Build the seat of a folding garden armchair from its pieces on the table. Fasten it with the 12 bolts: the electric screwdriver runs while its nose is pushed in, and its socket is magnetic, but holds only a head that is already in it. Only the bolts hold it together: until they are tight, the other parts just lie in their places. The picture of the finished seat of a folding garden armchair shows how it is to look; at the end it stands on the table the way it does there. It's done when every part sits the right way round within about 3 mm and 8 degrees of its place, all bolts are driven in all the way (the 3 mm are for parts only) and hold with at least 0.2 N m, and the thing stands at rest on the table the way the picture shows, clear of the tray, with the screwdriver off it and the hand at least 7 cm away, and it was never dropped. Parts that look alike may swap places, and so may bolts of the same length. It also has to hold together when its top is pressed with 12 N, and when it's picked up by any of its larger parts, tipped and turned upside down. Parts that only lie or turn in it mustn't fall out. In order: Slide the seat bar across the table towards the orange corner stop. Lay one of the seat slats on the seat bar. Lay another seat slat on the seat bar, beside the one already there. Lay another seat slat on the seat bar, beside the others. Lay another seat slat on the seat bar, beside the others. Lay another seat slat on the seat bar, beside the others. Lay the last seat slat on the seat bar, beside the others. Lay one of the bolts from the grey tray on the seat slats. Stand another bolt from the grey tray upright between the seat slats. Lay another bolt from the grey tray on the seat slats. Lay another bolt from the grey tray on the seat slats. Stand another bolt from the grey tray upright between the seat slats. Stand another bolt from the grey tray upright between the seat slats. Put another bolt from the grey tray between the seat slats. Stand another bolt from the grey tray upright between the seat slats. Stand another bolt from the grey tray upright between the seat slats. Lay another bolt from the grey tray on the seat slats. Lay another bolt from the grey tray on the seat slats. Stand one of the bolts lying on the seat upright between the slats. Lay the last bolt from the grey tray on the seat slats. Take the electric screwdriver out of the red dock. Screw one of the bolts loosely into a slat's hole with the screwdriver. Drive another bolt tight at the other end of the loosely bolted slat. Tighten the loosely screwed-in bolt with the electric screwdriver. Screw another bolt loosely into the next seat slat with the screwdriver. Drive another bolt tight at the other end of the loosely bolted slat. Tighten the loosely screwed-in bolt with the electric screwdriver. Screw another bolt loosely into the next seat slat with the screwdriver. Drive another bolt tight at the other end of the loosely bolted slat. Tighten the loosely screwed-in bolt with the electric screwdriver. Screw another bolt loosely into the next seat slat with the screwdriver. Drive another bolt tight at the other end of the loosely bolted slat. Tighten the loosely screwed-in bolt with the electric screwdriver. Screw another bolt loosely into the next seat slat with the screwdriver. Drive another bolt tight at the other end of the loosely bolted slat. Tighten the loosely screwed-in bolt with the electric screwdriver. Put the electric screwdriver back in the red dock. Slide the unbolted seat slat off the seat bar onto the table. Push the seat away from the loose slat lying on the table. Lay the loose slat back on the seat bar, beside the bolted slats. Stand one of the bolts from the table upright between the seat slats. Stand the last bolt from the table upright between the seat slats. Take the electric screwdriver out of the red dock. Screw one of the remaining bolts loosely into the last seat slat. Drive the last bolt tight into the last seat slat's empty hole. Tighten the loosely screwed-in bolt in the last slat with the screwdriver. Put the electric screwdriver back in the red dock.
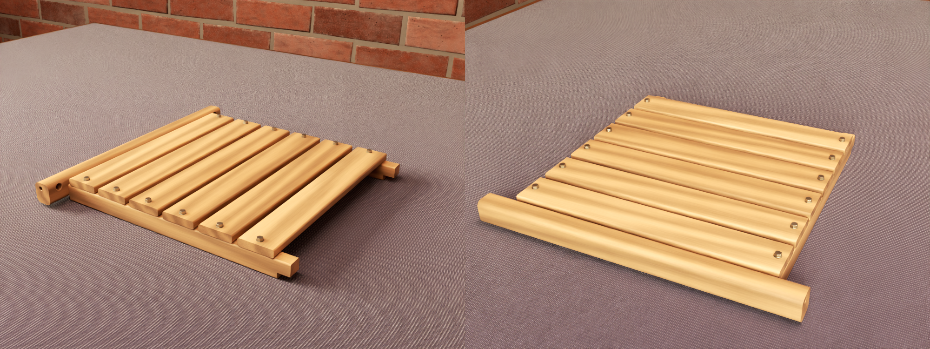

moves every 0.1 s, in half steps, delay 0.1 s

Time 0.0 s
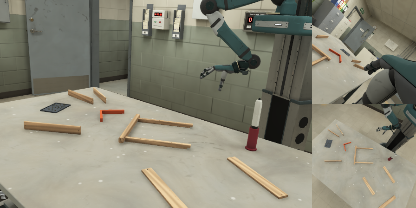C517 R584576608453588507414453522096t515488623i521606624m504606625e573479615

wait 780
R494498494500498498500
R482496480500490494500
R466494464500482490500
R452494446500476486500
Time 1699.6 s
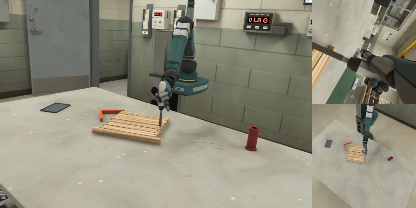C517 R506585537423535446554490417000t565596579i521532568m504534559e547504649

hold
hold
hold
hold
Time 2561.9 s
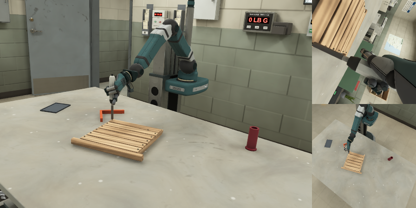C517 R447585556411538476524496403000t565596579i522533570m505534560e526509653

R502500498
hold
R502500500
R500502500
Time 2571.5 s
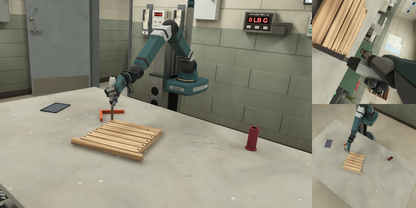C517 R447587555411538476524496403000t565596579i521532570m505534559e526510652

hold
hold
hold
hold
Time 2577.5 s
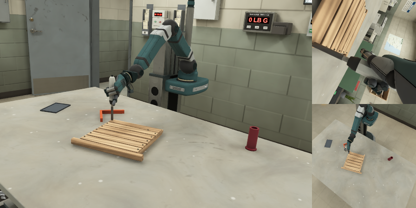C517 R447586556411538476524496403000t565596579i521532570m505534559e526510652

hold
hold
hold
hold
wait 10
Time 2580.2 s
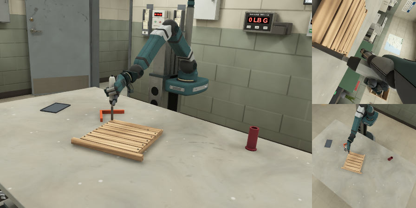C517 R447586556411538476524496403000t565596579i521532570m505534559e526510652

hold
hold
hold
hold
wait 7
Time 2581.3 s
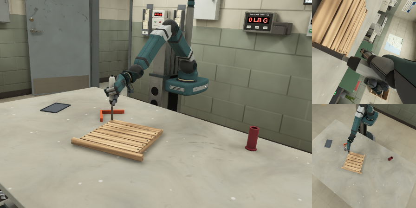C517 R447586556411538476524496403000t565596579i521532570m505534559e526510652

hold
hold
hold
hold
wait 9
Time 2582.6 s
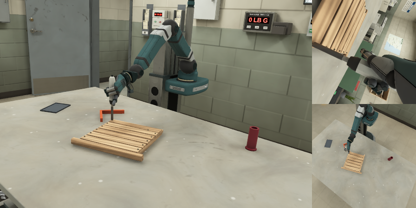C517 R447586556411538476524496403000t565596579i521532570m505534559e526510652

hold
hold
hold
hold
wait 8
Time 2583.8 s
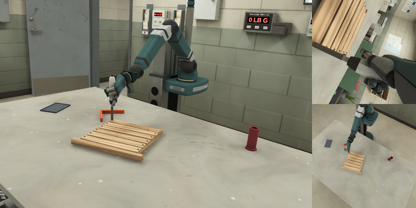C517 R447586556411538476524496403000t565596579i521532570m505534559e526510652

hold
hold
hold
hold
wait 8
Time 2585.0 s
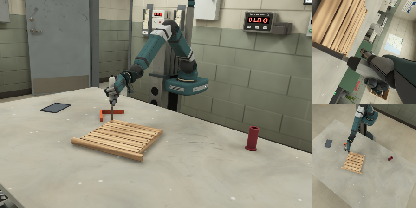C517 R447586556411538476524496403000t565596579i521532570m505534559e526510652

hold
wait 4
R500500500
R508500490506496506500
R520498476516488514500
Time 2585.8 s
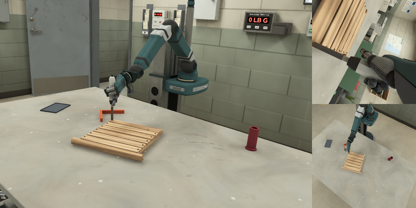C517 R447586556411538476524496403000t565596579i521532570m505534559e526510652

R526500466526484518500
R528500464528482518500
R526504464528482518500
R526506462530480516500
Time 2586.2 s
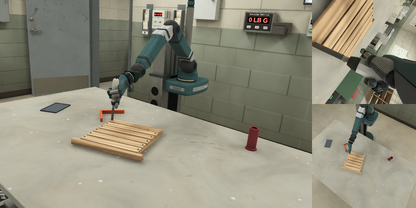C517 R451586550409532473533514407000t565596579i521532570m505534559e528511650

R526510464530480514500
R524512466530480514500
R524514468530480512500
R522516470530482510500
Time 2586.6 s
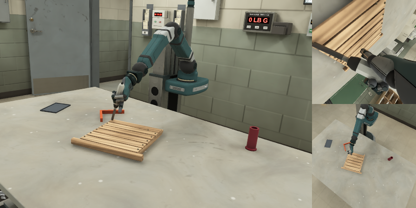C517 R456587542410528466543538418000t565596579i521532570m505534559e529513646

R516502480518488504500
R506480494502498500500
R500462508484508494500
R500460516474514490500
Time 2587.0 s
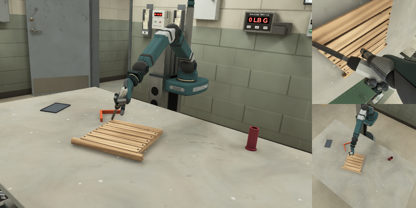C517 R459588538412529463547550427000t565596579i521532570m505534559e530515644

R516468516470514486500
R542478514470510484500
R568486510472504482500
R584490504474500482500
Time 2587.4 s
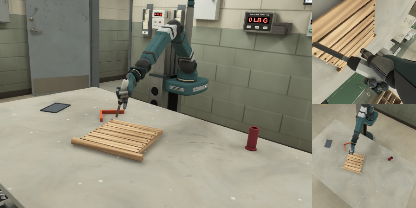C517 R462582541411530465544530415000t565596579i521532570m505534559e533509649

R592494502476498482500
R596496504478496480500
R594498506478496480500
R588500506480496482500
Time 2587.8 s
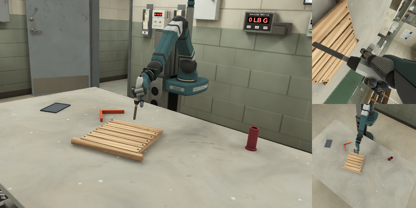C517 R483581542416535458547506412000t565596579i521532570m505534559e541502652

R560510504486496488500
R528524500494498494500
R506526498
R500520496
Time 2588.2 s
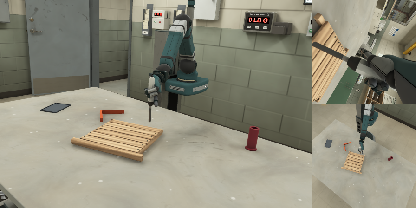C517 R493583543419537453548495413000t565596579i521532570m505534559e543502652

hold
R500502500
hold
hold
hold
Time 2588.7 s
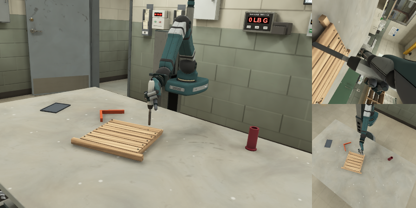C517 R493586542420537454548495413000t565596579i521532570m505534559e543503651

hold
R502500500500500498500
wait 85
R500500500
R500504500
R500506498
R500506498
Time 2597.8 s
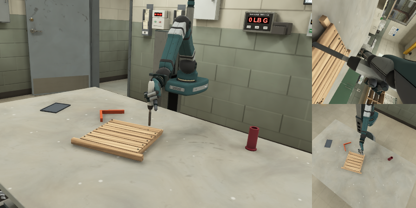C517 R493587542420537454548495412000t565596579i521532570m505534559e543503650

R498504498
R498502498
R500500496
R500498496
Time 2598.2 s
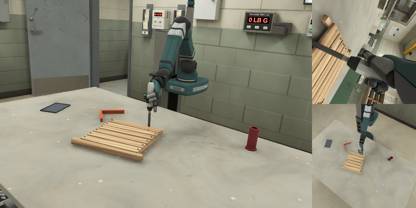C517 R492588542420537454548495412000t565596579i521532570m505534559e542504649

R500498496
R500498496
hold
R502500498
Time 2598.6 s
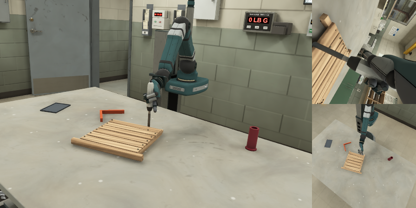C517 R492588541420537454548495412000t565596579i521532570m505534559e542505649

R500500498
hold
R500498498
hold
R502498502
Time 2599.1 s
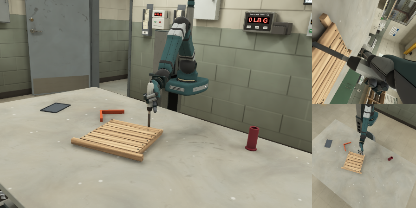C517 R492588540420537454548495413000t566596579i521532570m505534559e542505649

R502498506
hold
hold
hold
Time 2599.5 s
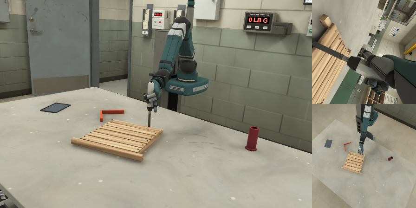C517 R492588541420537454548495412000t566596579i521532570m505534559e542505649

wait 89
R502486500
R502464502
R500454486
R496462458502498500500
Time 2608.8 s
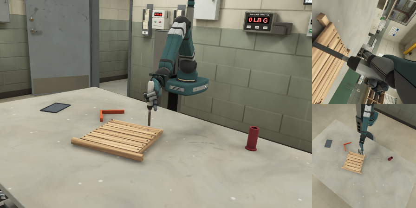C517 R492583541420537453548495413000t566596579i521532570m505534559e543503651

R494480440
R494498440502498500500
R498506460
R502512480
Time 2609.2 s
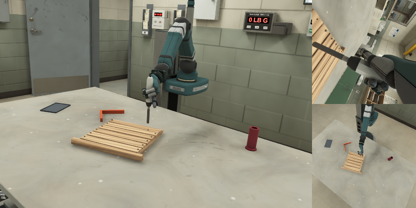C517 R491580531420537453549496413000t566596579i521532570m505534559e542506647

R506512496500500498500
R506508500
R504506502
R502506500500500500500
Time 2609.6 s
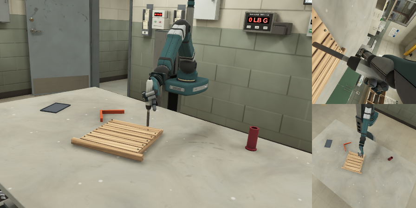C517 R491582528421538452550496413000t566596579i521532570m505534559e542509645

hold
hold
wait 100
R502500500
R504502500
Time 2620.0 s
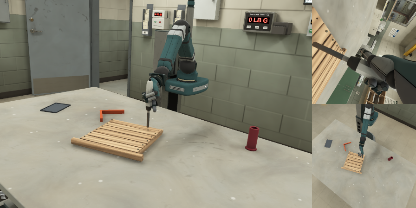C517 R491583528420537452550496413000t566596579i521532570m505534559e542509644

R504504500
R504504500
hold
R502502498
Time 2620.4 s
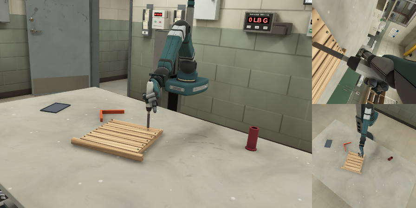C517 R492584528421537452550496414000t566596579i521532570m505534559e542509644

R502502498
R502504500
R502502502
R502502502
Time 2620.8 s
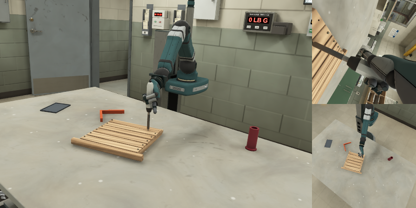C517 R492585528421537452550496414000t566596579i521532570m505534559e542510644

R502502500
hold
hold
hold
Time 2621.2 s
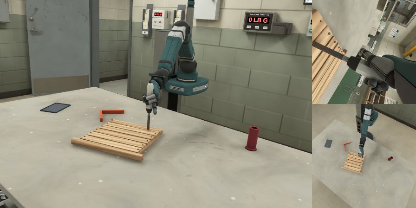C517 R492586528421537452550496414000t566596579i521532570m505534559e542510643

hold
hold
hold
R500498502
hold
R500498502
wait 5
R502502502
hold
R500502500
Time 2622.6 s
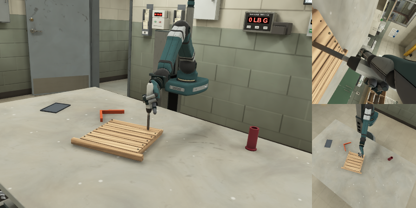C517 R492586528421537452550496414000t566596579i521532570m505534559e541510643

R500500500
hold
hold
hold
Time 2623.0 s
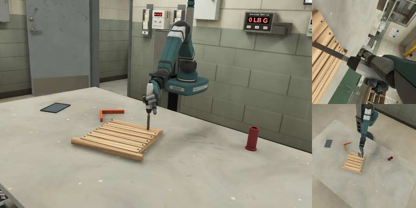C517 R492586528421538452550496414000t566596579i521532570m505534559e541510643

hold
R502498500
hold
hold
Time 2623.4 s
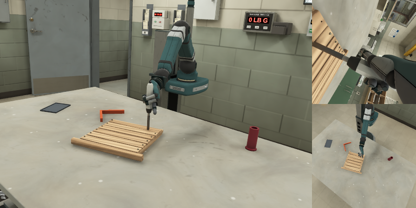C517 R492586528421538452550496414000t566596579i521532570m505534559e541510643

R500498500500500500500
hold
hold
R502498500
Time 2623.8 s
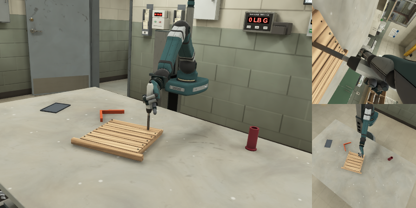C517 R492586528421537452550496414000t566596579i521532570m505534559e541510643

hold
R502498498
hold
hold
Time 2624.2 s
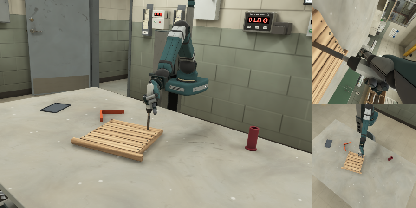C517 R492586528421537452550496414000t566596579i521532570m505534559e541510643

hold
hold
R500498500
hold
hold
hold
R502500500
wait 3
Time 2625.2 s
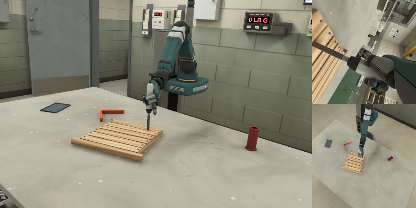C517 R492586528421537452550496414000t566596579i521532570m505534559e541510643

hold
hold
hold
R500502500
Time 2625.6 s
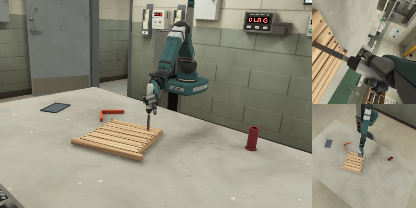C517 R492586528421537452550496414000t566596579i521532570m505534559e541510643

R500504500
R498510502
R498512502
R498506502
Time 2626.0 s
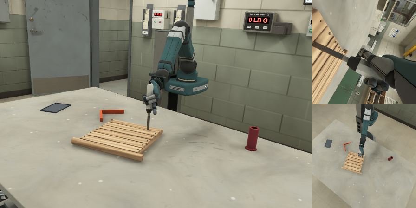C517 R492586528421537452550495414000t565596579i521532570m505534559e541511643

R500500502
hold
hold
hold
hold
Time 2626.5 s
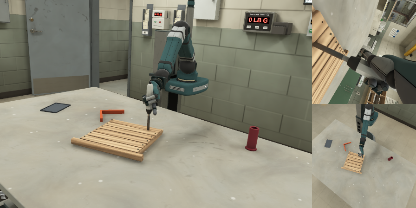C517 R492587528421538452550496414000t565596579i521532570m505534559e541511643

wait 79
R502496500
R502482500
R504464500
R512454500500498500500
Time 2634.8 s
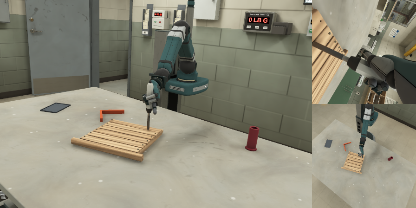C517 R492583528421537452550496414000t565596579i521532570m505534559e542509644

R528458498502496500500
R550472494502492498500
R564490492502490498500
R552506496
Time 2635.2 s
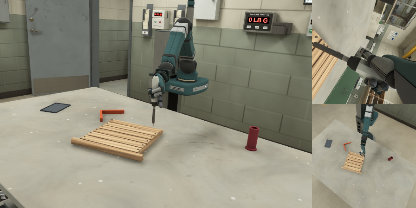C517 R501578527423538449554496416000t565596579i521532570m505534559e546505647

R530516502500496500500
R510514502
R504508500
R502506500
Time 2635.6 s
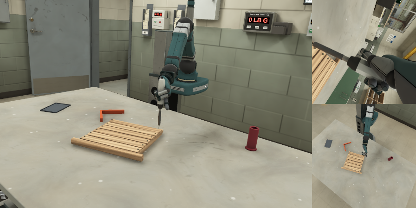C517 R504580527424537447556496417000t565596579i521532570m505534559e547506646

R500506502
R500504500
R502504500
hold
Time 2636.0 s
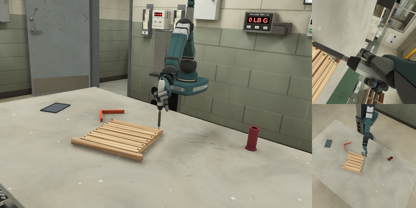C517 R504582527424537447556496417000t565596579i521532570m505534559e546506646

hold
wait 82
R502498504
R500500504
R500502504
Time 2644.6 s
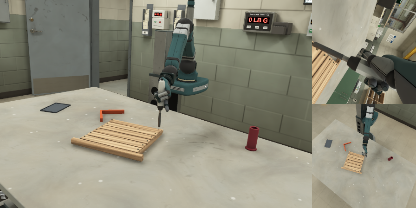C517 R504582528424537447556496417000t565596579i521532570m505534559e546506646

hold
hold
R502500500
hold
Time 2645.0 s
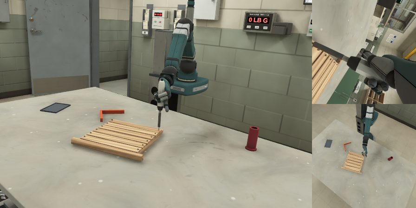C517 R504583528424537447556496417000t565596579i521532570m505534559e546506646

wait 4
R500498500
hold
R500500500
hold
